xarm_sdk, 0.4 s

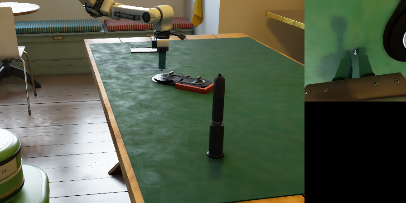R 761 42 27, 0 0 -100, -15 -99 0, 19. Base. Camera 336 -1912 578, 18 92 -34, 98 -19 0
arm.set_servo_cartesian([760.7, 41.5, 26.6, -180.0, 0.2, -8.8])
arm.set_gripper_position(174)
base.move(0.0, 0.0, 0.0)

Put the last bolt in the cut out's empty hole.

arm.set_servo_cartesian([760.0, 41.2, 24.2, -180.0, 0.2, -11.2])
arm.set_gripper_position(147)
